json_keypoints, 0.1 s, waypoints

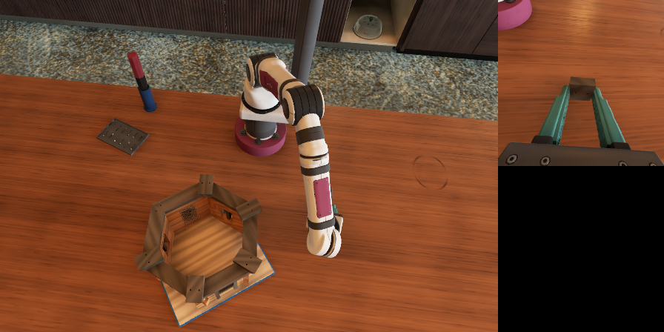R 276 205 75, -68 14 -72, 12 99 8, 33. Camera 707 46 936, -53 -6 -85, -12 99 0
{"arm": {"points": [358.3, 188.5, 160.9, 273.1, 179.2, 72.9, 279.5, 231.6, 77.1]}}

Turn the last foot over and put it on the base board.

{"arm": {"points": [360.5, 128.6, 263.6, 302.9, 134.2, 157.9, 300.5, 153.8, 162.2]}}
